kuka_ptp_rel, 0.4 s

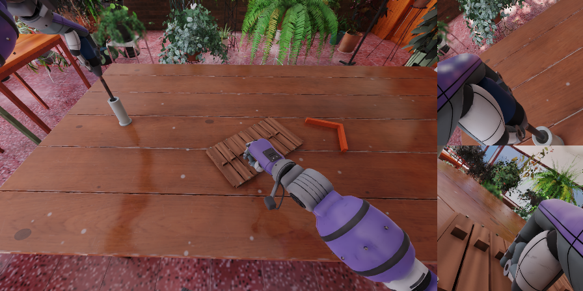R joints 58 33 -55 108 19 -27 23, 521 32 27, 39 38 -84, 59 59 54, 0, tips 21 44 81, 18 47 124, 6 44 74, -10 40 66. L joints 94 66 -32 67 66 -81 6, 569 543 236, -4 -8 -100, -96 -26 6, 27, tips 16 -27 124, 21 -70 125, 4 -69 124, -12 -68 122. Torso joints 365. Base. Head 17 50. Camera 179 23 480, 61 19 -77, 29 -96 0

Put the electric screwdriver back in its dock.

L: PTP_REL {A1 -1.04, A2 0.09, A3 0.09, A4 0.18, A5 0.18, A6 0.87, A7 0.15}
L: GRIP(11.9)
